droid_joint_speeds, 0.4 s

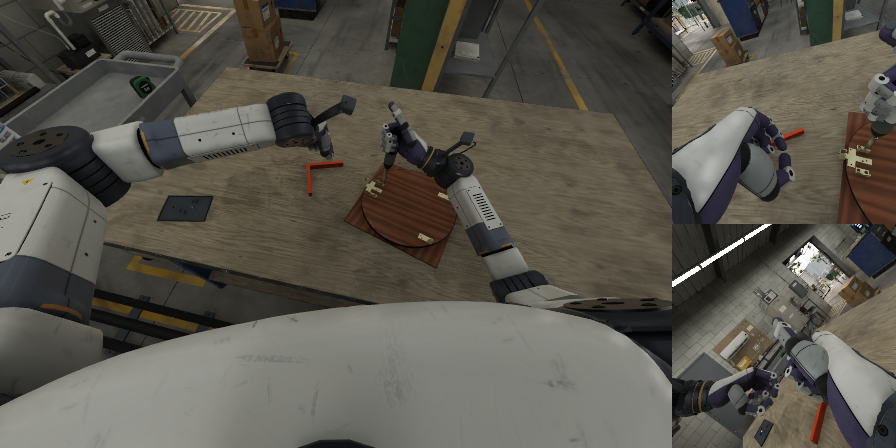R joints 14 31 -10 91 128 -45 -1, 569 -163 223, -4 99 10, 99 2 17, 0, tips 68 94 80, 22 37 67, 6 32 60, -11 29 57, -27 37 69. L joints 81 22 -89 101 46 -66 94, 575 -55 178, 0 -34 -94, -100 -1 0, 0, tips 18 -37 106, 19 -57 108, 6 -43 74, -10 -40 66, -21 -39 59. Torso joints 672. Base. Camera 116 -9 606, 49 -6 -87, -13 -99 0

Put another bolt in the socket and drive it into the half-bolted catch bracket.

[-0.01, -0.02, 0.01, -0.03, 0.00, -0.02, -0.04, 1.00, 0.000, 0.000, 0.000, 0.000, 0.000, 0.000, 0.000, 0.000, 0.000, 0.000, 0.000, 0.000, 0.000, 0.000, 0.000, 0.00, 0.00, 0.00, -0.01, 0.00, 0.00, 0.00, 1.00, 0.000, 0.000, 0.000, 0.000, 0.000, 0.000, 0.000, 0.000, 0.000, 0.000, 0.000, 0.000, 0.000, 0.000, 0.000, 0.000, 0.000, 0.000, 0.000]
